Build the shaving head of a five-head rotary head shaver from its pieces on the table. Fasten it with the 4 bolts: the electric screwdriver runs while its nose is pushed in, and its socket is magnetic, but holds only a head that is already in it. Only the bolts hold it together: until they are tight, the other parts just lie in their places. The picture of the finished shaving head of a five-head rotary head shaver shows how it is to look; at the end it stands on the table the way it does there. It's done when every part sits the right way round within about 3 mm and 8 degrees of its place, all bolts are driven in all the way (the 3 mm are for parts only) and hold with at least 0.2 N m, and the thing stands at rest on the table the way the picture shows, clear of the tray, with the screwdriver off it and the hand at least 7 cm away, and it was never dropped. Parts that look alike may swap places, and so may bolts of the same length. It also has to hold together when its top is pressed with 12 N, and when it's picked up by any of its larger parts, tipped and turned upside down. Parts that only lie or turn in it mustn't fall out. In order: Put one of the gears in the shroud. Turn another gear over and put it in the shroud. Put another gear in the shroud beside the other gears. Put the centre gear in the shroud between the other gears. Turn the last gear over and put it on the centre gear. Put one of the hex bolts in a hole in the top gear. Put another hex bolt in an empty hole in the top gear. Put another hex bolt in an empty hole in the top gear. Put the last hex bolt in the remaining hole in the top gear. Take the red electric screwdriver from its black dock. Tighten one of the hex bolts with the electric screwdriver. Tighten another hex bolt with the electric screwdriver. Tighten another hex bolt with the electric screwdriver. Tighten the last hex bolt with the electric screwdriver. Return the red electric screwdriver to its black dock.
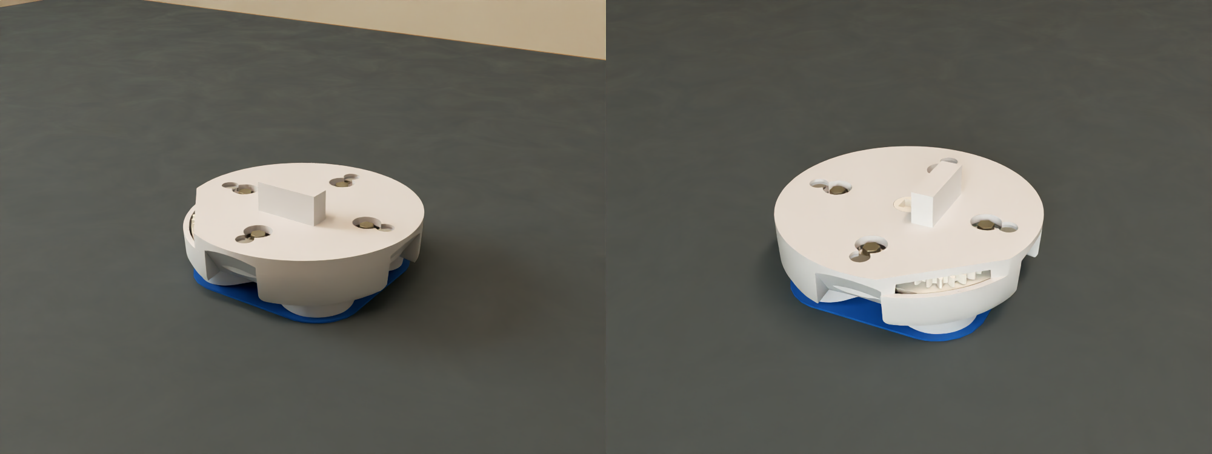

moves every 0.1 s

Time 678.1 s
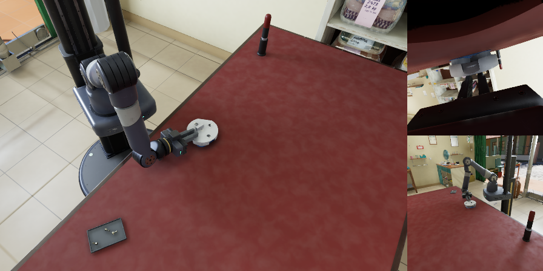C552 R492731435576521562436504577014e439635411

hold
hold
hold
hold
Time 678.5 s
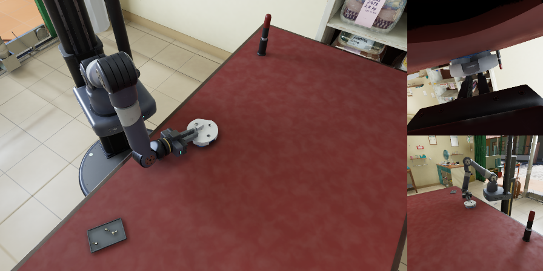C552 R492731435576521562436504577014e439635411

hold
hold
hold
hold
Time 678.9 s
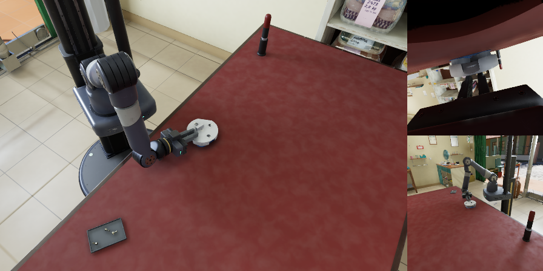C552 R492731435576521562436504577014e439635411

hold
hold
hold
hold
